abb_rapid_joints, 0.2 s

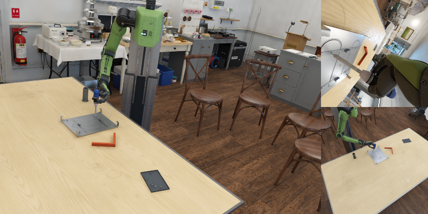R joints -30 16 102 5 -74, 405 -273 910, 82 -53 -19, 52 85 -12, 25, tips 16 27 124, 24 67 125, 6 67 125, -10 43 56. Torso joints 848. Base. Camera 2087 -38 1657, -91 10 -40, 4 99 15
MoveAbsJ [-29.8,16.4,101.7,5.5,-74.4], vmax, fine, tool0;
g_MoveTo 24.9;
Set_thumb [15.5,27.3,123.8];
Set_index [23.7,67.4,125.1];
Set_middle [6.4,67.0,125.3];
Set_ring [-10.2,42.8,55.6];
Set_torso [848.2];
Set_base [0.0,0.0,0.0];

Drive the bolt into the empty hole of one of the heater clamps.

MoveAbsJ [-29.6,16.1,101.1,5.9,-74.6], vmax, fine, tool0;
g_MoveTo 10.5;
Set_thumb [15.8,54.3,113.8];
Set_index [22.3,54.5,121.9];
Set_middle [5.7,52.9,120.0];
Set_ring [-10.1,42.7,55.6];
